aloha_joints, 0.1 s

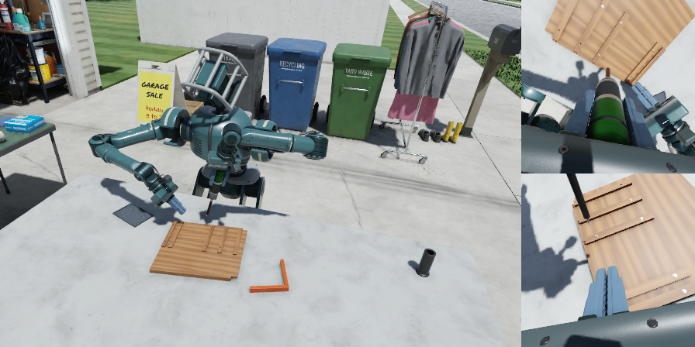R joints 79 50 -88 120 -80 46 -27, 381 -28 99, 0 71 -70, 100 0 0, 2. L joints 118 48 -92 115 -59 84 -79, 367 120 256, -1 -27 -96, 53 -82 23, 35. Torso joints 281. Base. Camera 1360 533 930, -83 -21 -51, -27 96 4
[2.059, 0.836, -1.600, 2.013, -1.022, 1.471, -1.373, 0.32, 1.383, 0.865, -1.530, 2.098, -1.399, 0.810, -0.477, 0.02, 0.281, 0.000, 0.000, 0.000]

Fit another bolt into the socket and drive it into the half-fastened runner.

[2.083, 0.782, -1.603, 2.027, -1.059, 1.608, -1.504, 0.00, 1.344, 0.781, -1.577, 2.082, -1.522, 0.751, -0.390, 0.00, 0.281, 0.000, 0.000, 0.000]
